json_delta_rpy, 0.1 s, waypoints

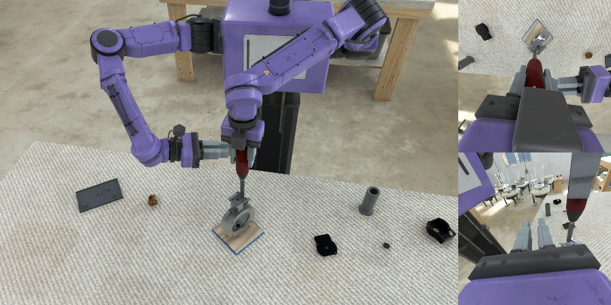R 423 -126 277, -26 95 -17, 97 26 0, 17. L 498 -67 326, 0 0 -100, -17 -99 0, 35. Camera 1136 -5 1008, -69 -10 -72, -12 99 -3

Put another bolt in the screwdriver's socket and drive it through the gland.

{"right": {"position": {"x": 1.0, "y": 0.3, "z": -0.5}, "rotation": {"roll": 0.1, "pitch": -0.3, "yaw": 0.0}}, "left": {"position": {"x": 0.3, "y": 0.3, "z": -5.1}, "rotation": {"roll": -0.4, "pitch": -0.4, "yaw": -0.7}, "grip": 0.27}}
